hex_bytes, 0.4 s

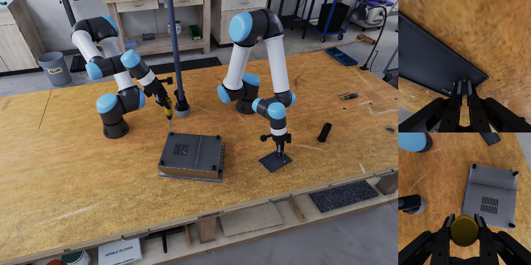R -167 718 971, 48 88 3, 5 0 -100, 36. L 416 969 863, 26 96 -8, 32 -1 95, 8. Camera 999, -1 69 73, 100 2 0

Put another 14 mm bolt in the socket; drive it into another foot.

7F57F882A800800800B16800800800800800800E59
